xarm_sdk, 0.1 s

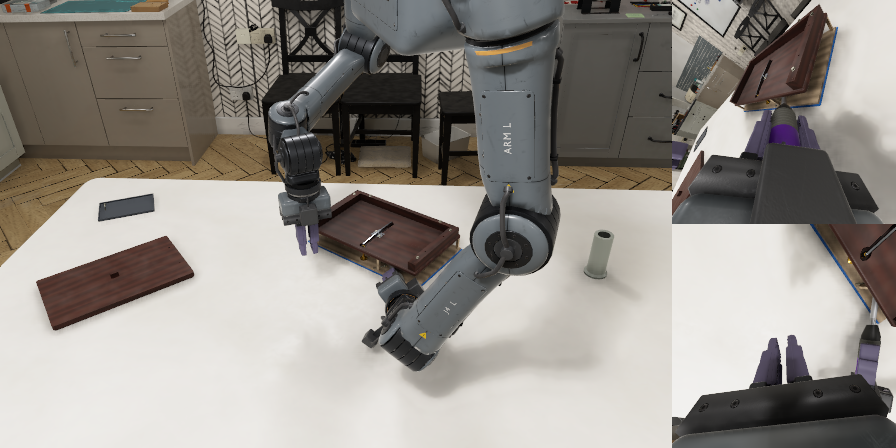R 182 -160 133, 0 0 -100, -100 -2 0, 13. L 19 -86 56, -20 -92 -33, -48 39 -79, 35. Base. Camera 326 809 812, -17 -82 -54, -97 24 -5
right.set_servo_cartesian([182.0, -159.7, 133.4, -179.9, 0.2, -88.6])
right.set_gripper_position(113)
left.set_servo_cartesian([18.7, -86.3, 55.5, -112.6, -31.4, 179.8])
left.set_gripper_position(315)
base.move(0.0, 0.0, 0.0)

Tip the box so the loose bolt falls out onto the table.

right.set_servo_cartesian([182.0, -159.9, 133.4, -179.9, 0.2, -88.6])
left.set_servo_cartesian([18.8, -87.4, 55.5, -112.6, -31.4, 179.8])
left.set_gripper_position(227)
base.move(-0.1, -0.1, 0.0)
